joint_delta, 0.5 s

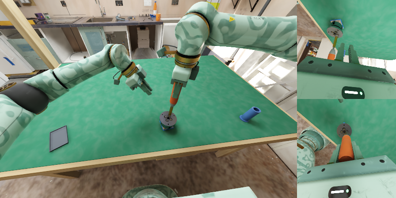R joints 119 39 -93 112 -112 112 156, 454 -151 249, 0 0 -100, 87 -49 0, 33. L joints 92 17 -77 78 -98 84 107, 534 -51 187, -16 -59 -79, 97 -26 0, 15. Torso joints 248. Base. Camera 184 -9 521, 67 -7 -74, -11 -99 0

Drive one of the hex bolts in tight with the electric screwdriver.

R496503498500497497498467 B500500500
